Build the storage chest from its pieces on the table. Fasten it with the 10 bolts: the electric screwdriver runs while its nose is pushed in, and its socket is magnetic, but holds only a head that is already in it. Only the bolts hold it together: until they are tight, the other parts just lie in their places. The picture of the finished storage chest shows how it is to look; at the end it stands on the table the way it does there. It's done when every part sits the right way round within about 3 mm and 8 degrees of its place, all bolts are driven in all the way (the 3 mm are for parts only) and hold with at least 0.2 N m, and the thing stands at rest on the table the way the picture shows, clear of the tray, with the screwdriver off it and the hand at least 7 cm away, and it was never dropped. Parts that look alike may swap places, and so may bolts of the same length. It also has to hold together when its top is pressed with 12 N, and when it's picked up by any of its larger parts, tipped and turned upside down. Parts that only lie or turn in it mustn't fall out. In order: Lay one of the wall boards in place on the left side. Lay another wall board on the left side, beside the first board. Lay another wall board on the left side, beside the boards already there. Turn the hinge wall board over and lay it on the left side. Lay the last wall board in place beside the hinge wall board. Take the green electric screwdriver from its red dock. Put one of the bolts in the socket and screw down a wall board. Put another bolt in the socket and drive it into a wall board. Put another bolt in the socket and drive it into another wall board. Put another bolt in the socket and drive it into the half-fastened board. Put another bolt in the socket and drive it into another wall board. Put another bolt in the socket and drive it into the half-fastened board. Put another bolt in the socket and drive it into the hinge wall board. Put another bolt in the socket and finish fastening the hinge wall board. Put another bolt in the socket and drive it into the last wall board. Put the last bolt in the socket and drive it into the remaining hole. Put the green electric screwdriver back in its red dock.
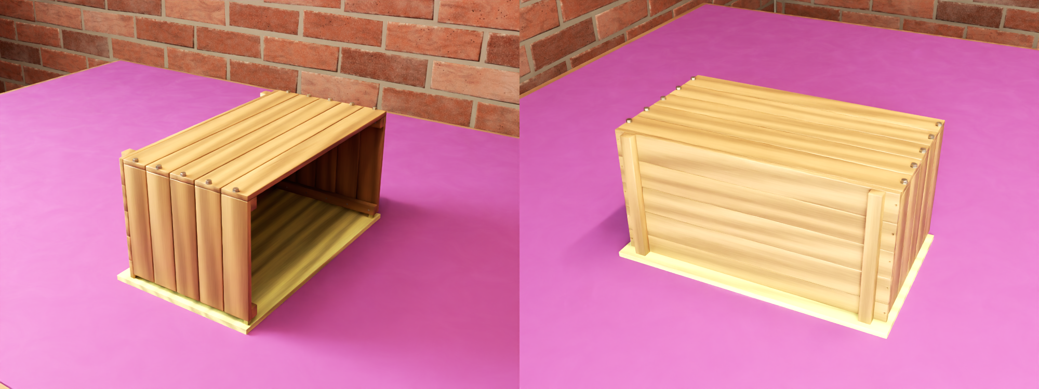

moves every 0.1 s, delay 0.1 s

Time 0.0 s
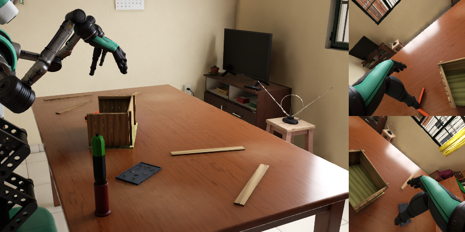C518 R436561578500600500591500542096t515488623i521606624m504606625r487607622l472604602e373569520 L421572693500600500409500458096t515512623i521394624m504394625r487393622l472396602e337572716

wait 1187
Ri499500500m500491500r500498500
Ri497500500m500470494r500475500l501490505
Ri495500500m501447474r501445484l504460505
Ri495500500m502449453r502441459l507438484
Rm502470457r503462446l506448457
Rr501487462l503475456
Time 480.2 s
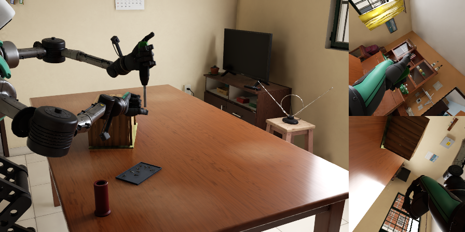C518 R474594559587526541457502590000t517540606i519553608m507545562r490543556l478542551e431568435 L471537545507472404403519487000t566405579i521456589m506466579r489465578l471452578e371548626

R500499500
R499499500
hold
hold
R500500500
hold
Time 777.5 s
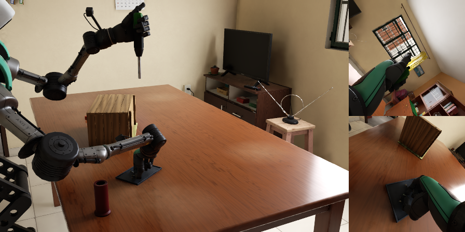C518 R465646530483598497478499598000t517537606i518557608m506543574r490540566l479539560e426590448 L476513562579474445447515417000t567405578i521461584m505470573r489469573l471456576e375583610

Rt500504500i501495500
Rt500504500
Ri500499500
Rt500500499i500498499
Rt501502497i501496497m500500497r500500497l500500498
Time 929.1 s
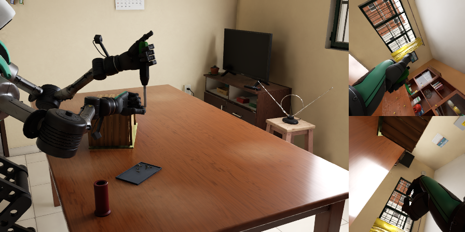C518 R473593559597517518481500598000t517536606i518558608m507543571r490541563l479540557e433572442 L480536548564475427428515432000t567405579i521462582m505471572r489470571l471457575e369594605

R484501500501505506500 L497477503
R486500502502508511500m499501502 L493471507
R490499502502510514500r500499501l500499501 L488466512e502477521
R493498502502511515500 L482465516
R495498503502511515500m500500501 L478466520e493476528
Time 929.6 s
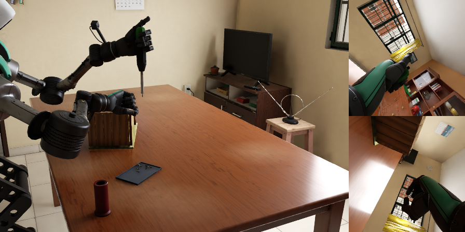C518 R466594558594533508494495600000t518536606i518558608m506544574r490540566l479539559e434574446 L476523552564475427428515432000t567405579i521462582m505471572r489470571l471457575e371587610

R496499503502511514500 L476471523501499501500
R497498503502511514500e506499519 L474477527e480483530
R496498503502511515500 L472486530e472487530
R495497503502511515500 L471494533501500500500
R495498503502511515500 L472503533e461497526
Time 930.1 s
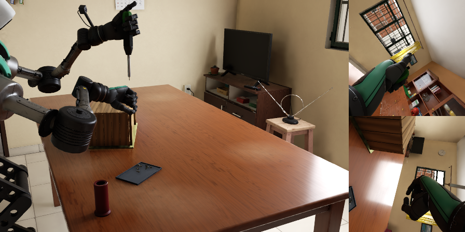C518 R464595559582557492515492599000t518536606i518558608m506543574r490540566l479539560e436575455 L463512565565475428429515431000t567405579i521462582m505471572r489470571l471457575e363578624

R496498503502511515500 L475514530501500500500
R497499502502512515500 L478523526501500500500e458508515
R497498502502511514500 L481529522e459512508
R497499502503511514500 L484535517501500500500
R497498502503511515500 L487539513
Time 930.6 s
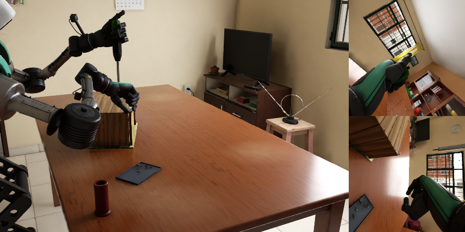C518 R461595560561576480536495593000t518536606i518558608m506543574r490540566l479539560e437576464 L451522580565476428429515431000t567405579i521462582m505471572r489470571l471457575e342581633

R497499502502511515500 L490541511501499500500
R497499501502511515500 L491538510
R497500501502511514500 L492535508
R498500501502511514500 L494530505
R498500501502510514500 L496525502
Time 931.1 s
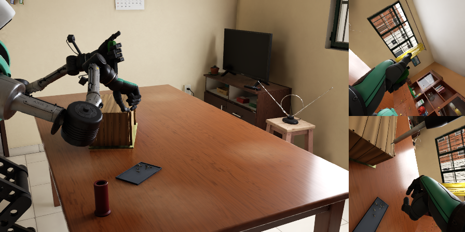C518 R459596561534590474554504584000t518536606i518558608m506543574r490540566l479539560e437577471 L446542585566476429430516430000t567405579i521462582m505471572r489470571l471457575e327593628

R497499501502509512500 L498518500m500498495
R497499501502506508500 L499512499
hold
R500500499500501501500
R500500499
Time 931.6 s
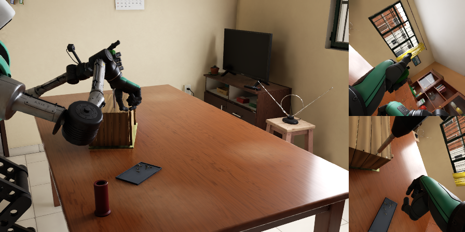C518 R457596561517595474562510578000t518536606i518558608m506543574r490540566l479539560e436577475 L445549586566476429430516430000t567405579i521462582m505471571r489470571l471457575e323598623

hold
hold
hold
hold
hold
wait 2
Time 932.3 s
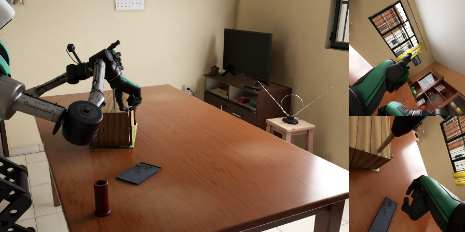C518 R457596561517595473562511578000t518536606i518558608m506543574r490540566l479539560e436577476 L445549586566476429430516430000t567405579i521462582m505471571r489470571l471457575e323598624

hold
hold
hold
hold
hold
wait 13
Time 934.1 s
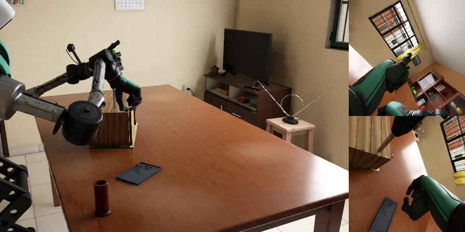C518 R457596561517595473562511578000t518536606i518558608m506543574r490540566l479539560e436577476 L445549586566476429430516430000t567405579i521462582m505471571r489470571l471457575e323598624

hold
hold
hold
hold
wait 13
L500502500
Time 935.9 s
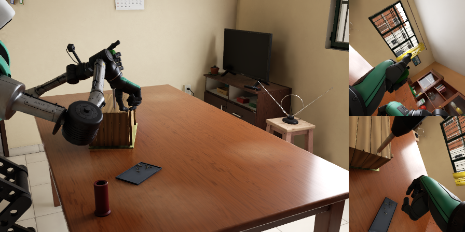C518 R457596561517595473562511578000t518536606i518558608m506543574r490540566l479539560e436577476 L445549586566476429430516430000t567405579i521462582m505471571r489470571l471457575e323598624

L500507500
L500509500
L500504500
hold
L500500500
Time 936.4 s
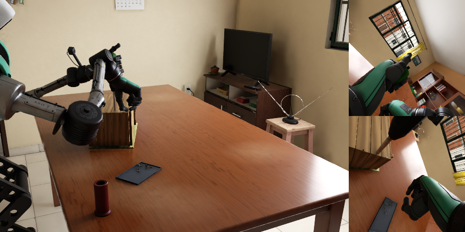C518 R457596561517595473562511578000t518536606i518558608m506543574r490540566l479539560e436577476 L446552586566476429430516430000t567405579i521462582m505471571r489470571l471457575e322600622

L499502500
L499503499
L499502499
hold
hold
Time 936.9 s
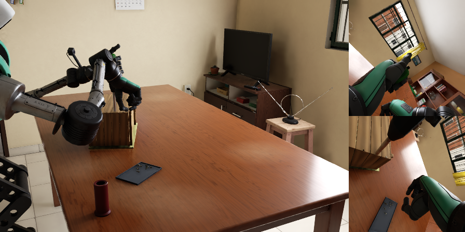C518 R457596561517595473562511578000t518536606i518558608m506543574r490540566l479539560e436577476 L445552586566476429430516430000t567405579i521462582m505471572r489470571l471457575e321601621

hold
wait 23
R501503499501500500500 L500501500
R503509496503501502500 L500502500
R507519492507503504500 L500504500
R511530487511504506500 L500505501
